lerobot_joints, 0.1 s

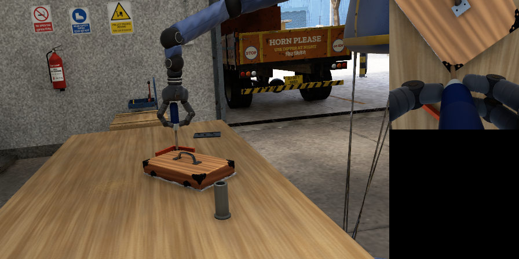R joints 81 21 -105 79 -69 -8 133, 852 -62 918, 7 0 -100, 96 27 7, 20, tips 0 -22 158, 15 19 159, -15 21 160. Torso joints 904. Base. Camera 543 1303 1222, 16 -96 -23, -99 -15 -8
{"j1.pos": 81.4, "j2.pos": 20.6, "j3.pos": -104.6, "j4.pos": 79.2, "j5.pos": -68.8, "j6.pos": -8.4, "j7.pos": 133.1, "grip.pos": 13, "thumb_x.pos": 0.0, "thumb_y.pos": -22.4, "thumb_z.pos": 157.6, "index_x.pos": 15.2, "index_y.pos": 19.3, "index_z.pos": 159.4, "middle_x.pos": -15.2, "middle_y.pos": 21.0, "middle_z.pos": 159.7, "t1.pos": 903.9, "forward.pos": 0.0, "left.pos": 0.0, "turn_left.pos": 0.0}

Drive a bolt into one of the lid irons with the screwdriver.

{"j1.pos": 81.4, "j2.pos": 20.4, "j3.pos": -104.6, "j4.pos": 78.8, "j5.pos": -68.8, "j6.pos": -8.4, "j7.pos": 133.0, "grip.pos": 4, "thumb_x.pos": 0.0, "thumb_y.pos": -7.4, "thumb_z.pos": 150.0, "index_x.pos": 15.2, "index_y.pos": 7.6, "index_z.pos": 153.8, "middle_x.pos": -15.2, "middle_y.pos": 6.7, "middle_z.pos": 152.5, "t1.pos": 903.9, "forward.pos": 0.0, "left.pos": 0.0, "turn_left.pos": 0.0}
